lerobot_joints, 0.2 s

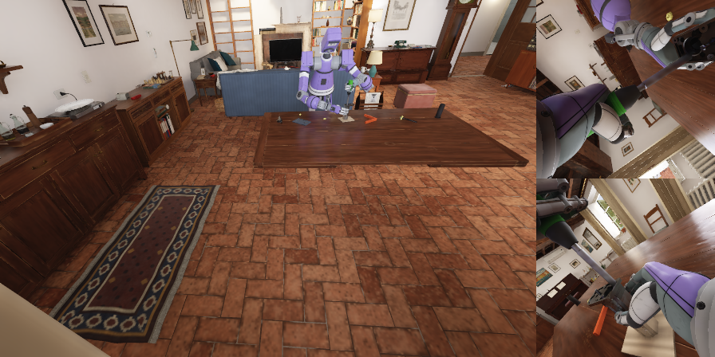R joints 60 10 -41 74 93 -36 11, 538 146 853, -28 93 -26, 96 29 1, 30, tips 16 24 124, 21 69 125, 4 69 125, -12 69 122. L joints 59 42 -21 113 71 -42 -104, 612 134 1034, 98 -14 -14, 16 98 12, 0, tips 16 -37 124, 18 -45 124, 6 -41 76, -10 -39 73. Torso joints 394. Base. Camera 2536 -361 1571, -80 -9 -59, -7 100 -5
{"right_j1.pos": 60.1, "right_j2.pos": 9.5, "right_j3.pos": -41.4, "right_j4.pos": 73.8, "right_j5.pos": 93.3, "right_j6.pos": -36.1, "right_j7.pos": 11.4, "right_grip.pos": 31, "right_thumb_x.pos": 15.6, "right_thumb_y.pos": 24.2, "right_thumb_z.pos": 124.0, "right_index_x.pos": 20.9, "right_index_y.pos": 68.6, "right_index_z.pos": 124.7, "right_middle_x.pos": 4.0, "right_middle_y.pos": 69.3, "right_middle_z.pos": 124.9, "right_ring_x.pos": -12.4, "right_ring_y.pos": 69.2, "right_ring_z.pos": 121.6, "left_j1.pos": 59.1, "left_j2.pos": 41.7, "left_j3.pos": -20.9, "left_j4.pos": 113.0, "left_j5.pos": 70.7, "left_j6.pos": -41.7, "left_j7.pos": -103.8, "left_grip.pos": 0, "left_thumb_x.pos": 15.8, "left_thumb_y.pos": -36.5, "left_thumb_z.pos": 123.6, "left_index_x.pos": 17.6, "left_index_y.pos": -45.4, "left_index_z.pos": 123.6, "left_middle_x.pos": 5.8, "left_middle_y.pos": -41.2, "left_middle_z.pos": 75.9, "left_ring_x.pos": -9.9, "left_ring_y.pos": -39.0, "left_ring_z.pos": 72.8, "t1.pos": 394.1, "forward.pos": 0.0, "left.pos": 0.0, "turn_left.pos": 0.0}

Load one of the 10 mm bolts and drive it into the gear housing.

{"right_j1.pos": 60.2, "right_j2.pos": 9.4, "right_j3.pos": -41.4, "right_j4.pos": 73.4, "right_j5.pos": 93.3, "right_j6.pos": -36.1, "right_j7.pos": 11.3, "right_grip.pos": 16, "right_thumb_x.pos": 13.9, "right_thumb_y.pos": 40.1, "right_thumb_z.pos": 120.0, "right_index_x.pos": 21.0, "right_index_y.pos": 61.7, "right_index_z.pos": 123.5, "right_middle_x.pos": 4.1, "right_middle_y.pos": 66.4, "right_middle_z.pos": 124.1, "right_ring_x.pos": -12.2, "right_ring_y.pos": 66.8, "right_ring_z.pos": 120.5, "left_j1.pos": 58.8, "left_j2.pos": 41.6, "left_j3.pos": -21.0, "left_j4.pos": 112.8, "left_j5.pos": 70.8, "left_j6.pos": -41.2, "left_j7.pos": -104.3, "left_grip.pos": 0, "left_thumb_x.pos": 21.2, "left_thumb_y.pos": -61.9, "left_thumb_z.pos": 112.5, "left_index_x.pos": 22.7, "left_index_y.pos": -21.6, "left_index_z.pos": 109.8, "left_middle_x.pos": 5.9, "left_middle_y.pos": -41.7, "left_middle_z.pos": 71.7, "left_ring_x.pos": -9.9, "left_ring_y.pos": -39.7, "left_ring_z.pos": 66.1, "t1.pos": 393.9, "forward.pos": 0.0, "left.pos": 0.2, "turn_left.pos": 0.0}
